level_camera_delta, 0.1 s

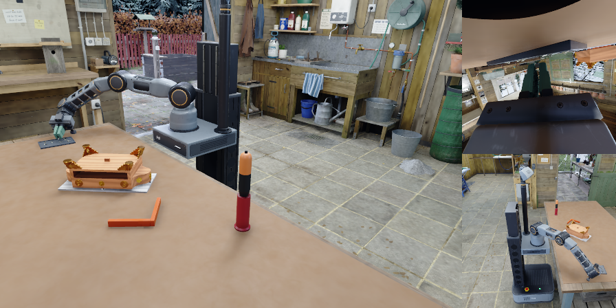R -823 511 1410, 9 52 -85, 100 -1 10, 6. Base. Camera 549, 1 39 92, 100 -3 0

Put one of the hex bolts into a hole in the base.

R519483481507492500494 B500500500
